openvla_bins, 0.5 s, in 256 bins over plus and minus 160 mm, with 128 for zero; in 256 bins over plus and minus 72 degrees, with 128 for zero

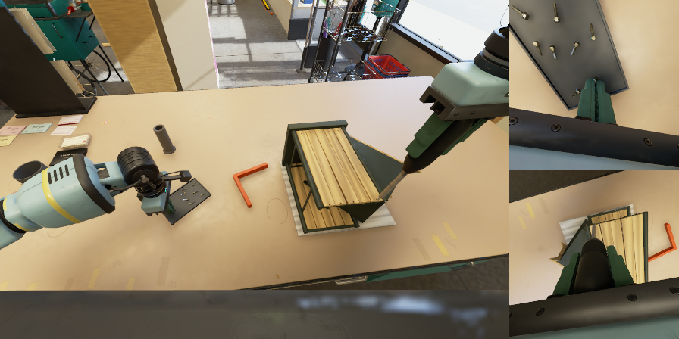R 276 -35 310, 0 61 79, -99 9 -7, 36. L -261 122 604, 0 62 79, 14 78 -61, 2. Base. Head 0 52. Camera 567, 0 -62 -79

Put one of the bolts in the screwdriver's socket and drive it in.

126 129 129 128 128 128 60 128 128 128 128 128 128 0 128 128 128 128 128
